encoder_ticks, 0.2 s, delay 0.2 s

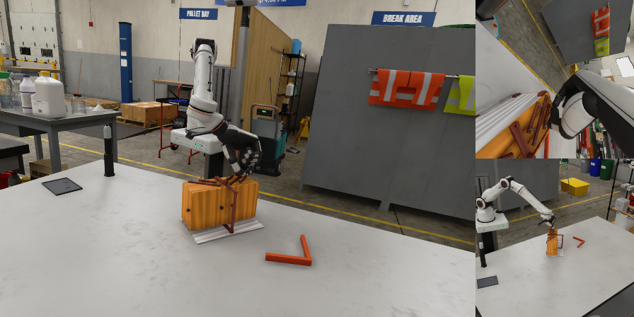R joints -41 44 79 -105 -89 38, 415 548 159, 3 53 -85, -100 5 0, 0, tips 24 55 154, 26 76 156, 9 62 101, -14 57 89, -30 56 81. Torso joints 532. Base. Camera 1207 1000 503, -81 -51 -30, -56 82 10
1579,2551,2950,849,1037,2481,0,24,55,154,26,76,156,9,62,101,-14,57,89,-30,56,81,532,0,0,2048

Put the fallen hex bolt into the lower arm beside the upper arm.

1604,2532,3019,921,1063,2337,0,24,55,154,26,76,156,9,62,102,-14,57,89,-30,56,82,532,0,0,2048
